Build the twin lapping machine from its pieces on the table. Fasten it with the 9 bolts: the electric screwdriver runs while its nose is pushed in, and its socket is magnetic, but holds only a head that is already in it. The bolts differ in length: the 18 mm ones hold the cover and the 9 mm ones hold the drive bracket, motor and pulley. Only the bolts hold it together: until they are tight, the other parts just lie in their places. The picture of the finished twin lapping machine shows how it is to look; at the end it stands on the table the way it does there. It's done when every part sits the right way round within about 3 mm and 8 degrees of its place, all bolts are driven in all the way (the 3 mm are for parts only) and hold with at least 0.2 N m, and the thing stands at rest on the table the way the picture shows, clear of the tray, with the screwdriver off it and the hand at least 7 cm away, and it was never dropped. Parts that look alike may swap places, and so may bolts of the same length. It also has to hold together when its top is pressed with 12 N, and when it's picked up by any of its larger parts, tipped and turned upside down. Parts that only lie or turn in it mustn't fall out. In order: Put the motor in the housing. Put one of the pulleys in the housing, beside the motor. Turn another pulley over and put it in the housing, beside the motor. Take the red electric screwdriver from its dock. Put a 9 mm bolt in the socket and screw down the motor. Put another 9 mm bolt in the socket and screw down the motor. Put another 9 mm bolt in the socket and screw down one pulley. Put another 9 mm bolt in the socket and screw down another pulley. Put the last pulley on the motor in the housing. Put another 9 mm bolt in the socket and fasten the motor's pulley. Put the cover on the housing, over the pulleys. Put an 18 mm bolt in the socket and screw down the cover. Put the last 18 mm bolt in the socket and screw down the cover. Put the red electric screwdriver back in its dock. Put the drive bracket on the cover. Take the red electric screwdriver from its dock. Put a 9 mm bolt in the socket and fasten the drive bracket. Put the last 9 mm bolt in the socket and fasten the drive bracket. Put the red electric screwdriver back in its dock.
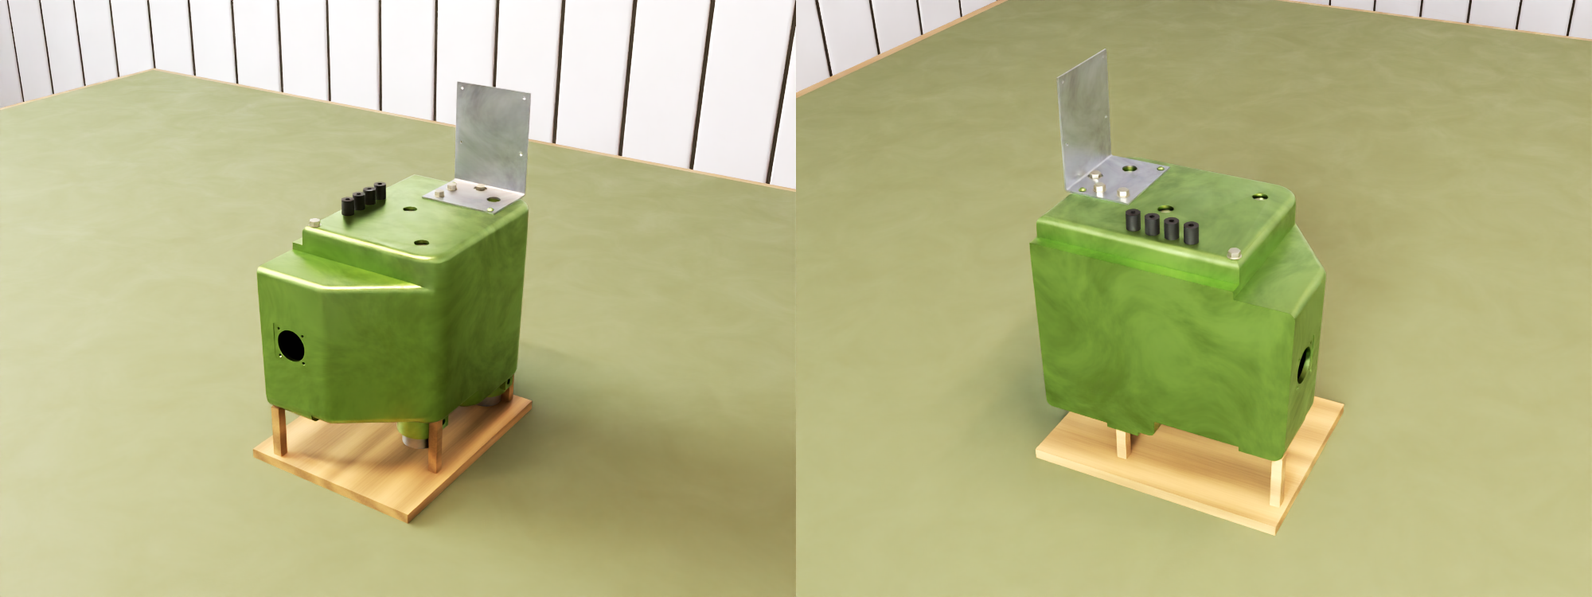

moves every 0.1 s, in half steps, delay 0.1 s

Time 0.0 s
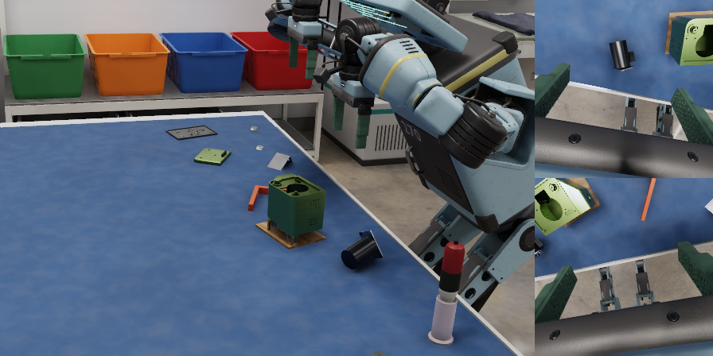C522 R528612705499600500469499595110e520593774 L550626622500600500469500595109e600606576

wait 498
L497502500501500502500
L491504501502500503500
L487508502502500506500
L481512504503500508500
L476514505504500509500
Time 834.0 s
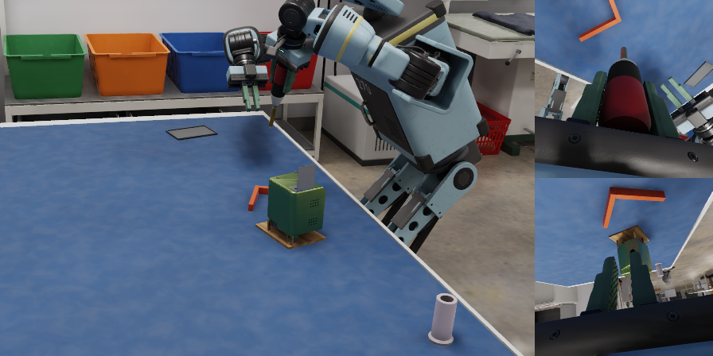C522 R498653757519573434596501529014e498634865 L516621701488593535429468562037e591602673

R472490609526498508500e498460568 L537478397478500494500
R471496610526498508500 L535482398477500492500
R468494609525500507500 L535484398477500492500
R469494611526500506500 L535486401477500492500e516480501
R470492613527500507500 L535486401478500494500e520470503
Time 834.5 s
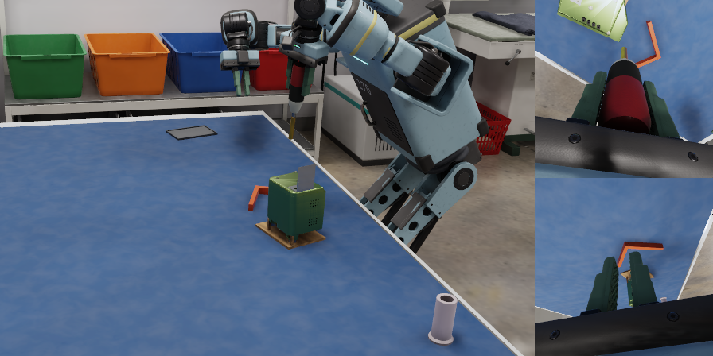C522 R490651787513587453596501529014e498626884 L526616673494599514427486567037e595599673

R472492611526500508500 L533492412481500494500
R474494610527498507500 L527506431484500494500e514494499
R472494609527498507500 L516522454488500497500
R474496608525500507500 L508538474
R475496609525500507500 L503546490
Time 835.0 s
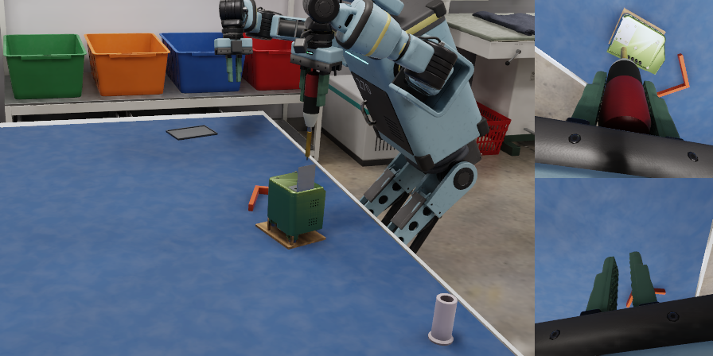C522 R482648818507597475596501529014e502619900 L532619654499600500427499568037e600596672

R472494611527500507500 L500542497
R472494604525500507500e522480544 L500532500
R475494592522500506500 L501522502e508508497
R481494573516500506500 L503510500
R487494547511500505500 L500500500
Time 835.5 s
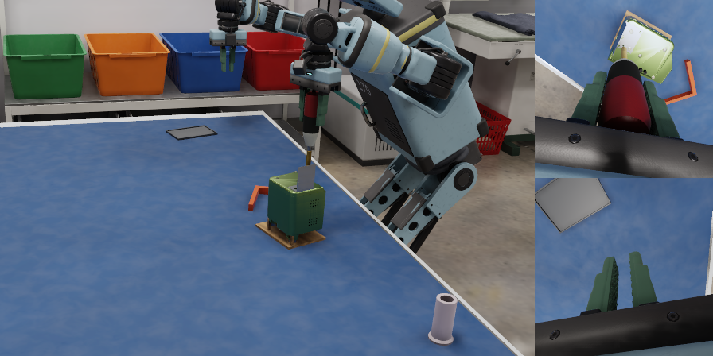C522 R476647844501600495596500529014e508614913 L533628653499600500427499568037e603601670

R493504525
R496500508503500500500
hold
hold
hold
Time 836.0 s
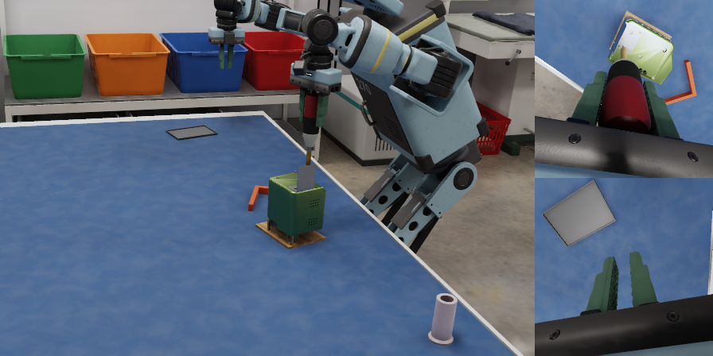C522 R474647850499600501596500529014e510614915 L533629653499600500427499568037e603601670

hold
hold
hold
hold
hold
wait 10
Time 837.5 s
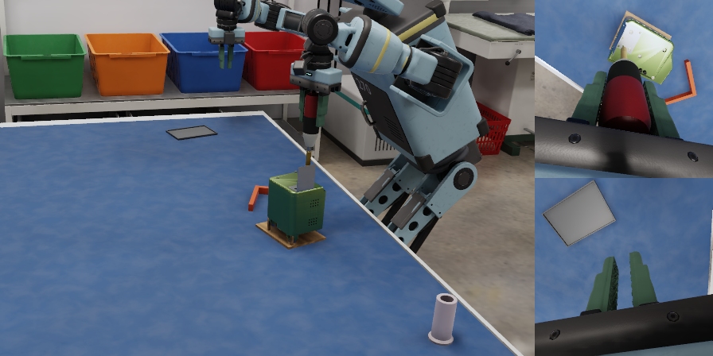C522 R474647850499600501596500529014e510614915 L533629653499600500427499568037e603601670

hold
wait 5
L501498502
L501502502
L500506500
L500506500
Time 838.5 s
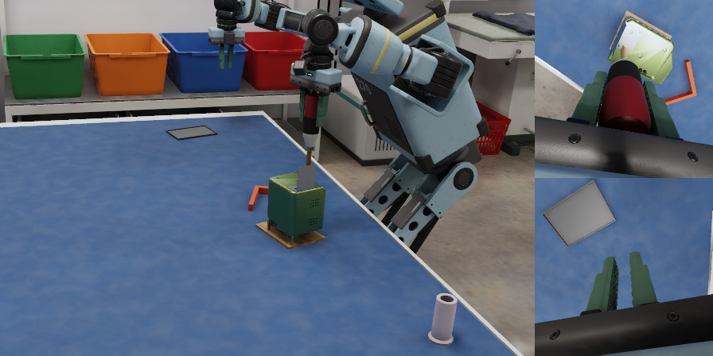C522 R474647850499600501596500529014e510614915 L533629653499600500427499568037e603601670

L502506499
L502504499
L502504499
L502502499
L500502500
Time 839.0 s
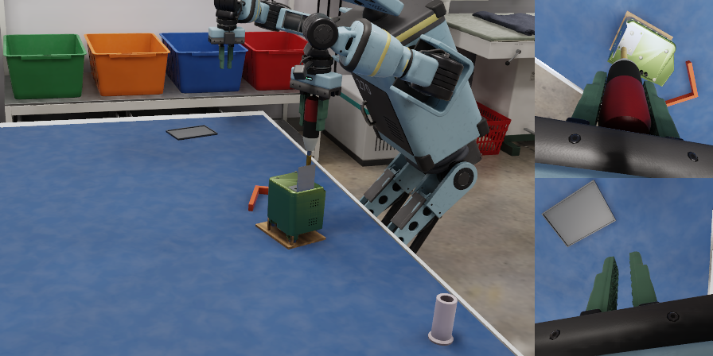C522 R474647850499600501596500529014e510614915 L533631653499600500427499568037e604602670

L501500502
hold
hold
hold
hold
hold
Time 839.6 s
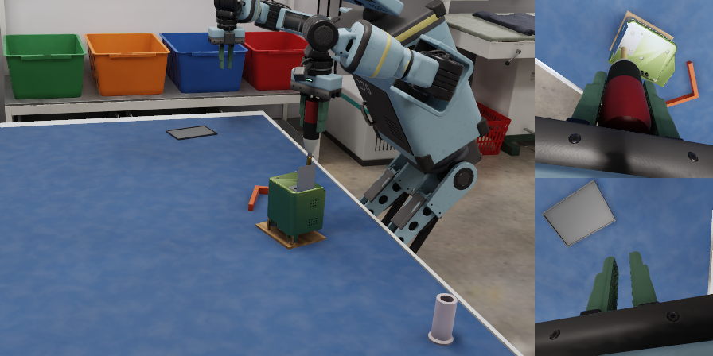C522 R474647850499600501596500529014e510614915 L533632653499600500427499568037e604602670

hold
L500498500
L500502500
L501508502
L501512502
L500512500
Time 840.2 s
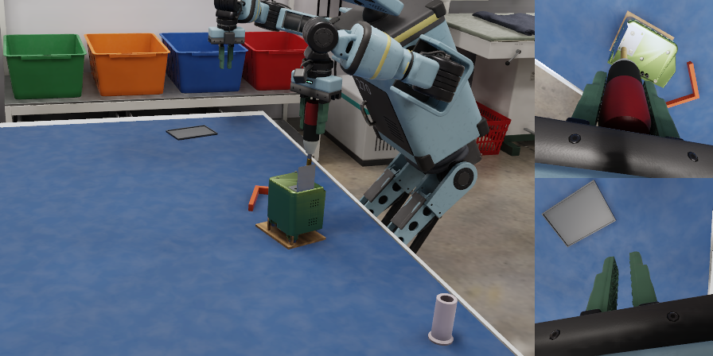C522 R474647850499600501596500529014e510614915 L533633653499600500427499568037e605603670

L500510500
L500510500
L500512500
L500510500
hold
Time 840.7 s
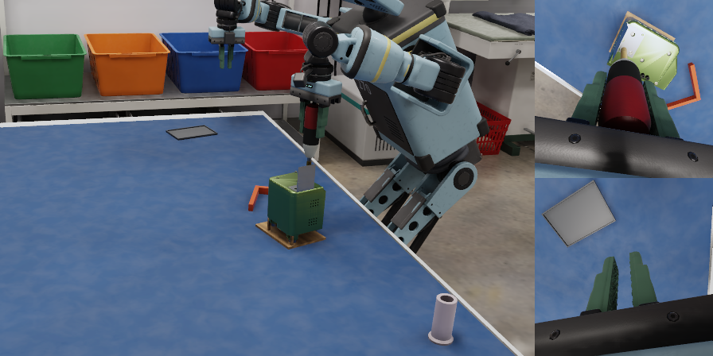C522 R474647850499600501596500529014e510614915 L533635653498600500427499568037e605604669

L500510500
hold
hold
hold
hold
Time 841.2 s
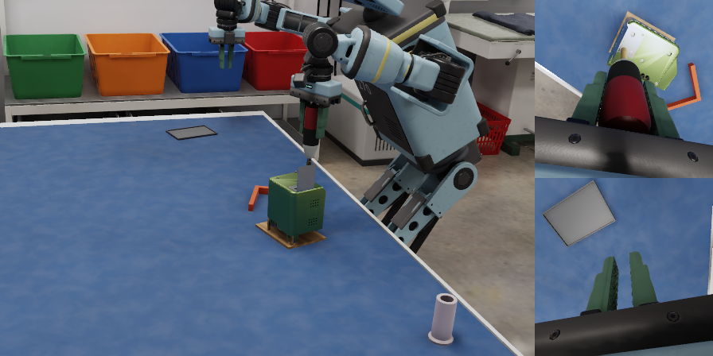C522 R474647850499600501596500529014e510614915 L533636653498600499427499568037e605604669

hold
hold
L500510500
hold
hold
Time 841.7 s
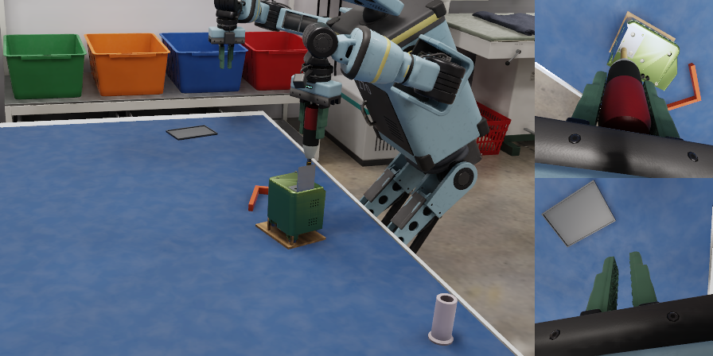C522 R474647850499600501596500529014e510614915 L533636653498600499427499568037e605604669

L499510498
hold
L500510500
L500510500
hold
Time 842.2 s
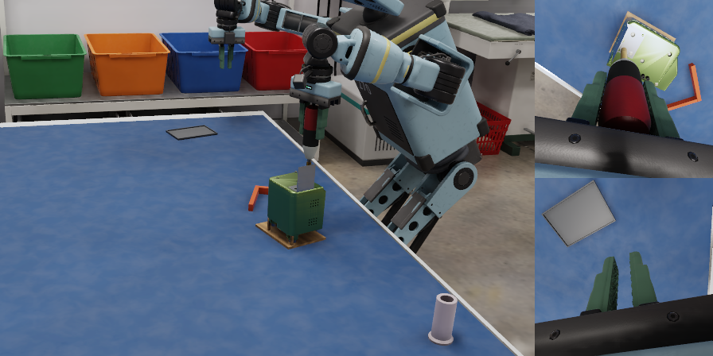C522 R474647850499600501596500529014e510614915 L533636653499600499427499568037e605604669

hold
L500510500
hold
L499512498
hold
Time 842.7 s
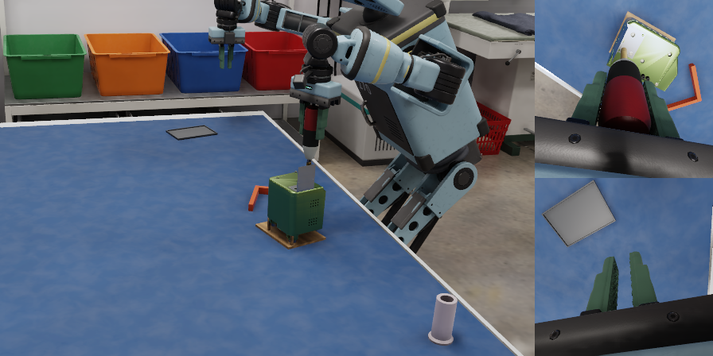C522 R474647850499600501596500529014e510614915 L533636653499600499427499568037e606604669

L500510500
hold
hold
L499510498
hold
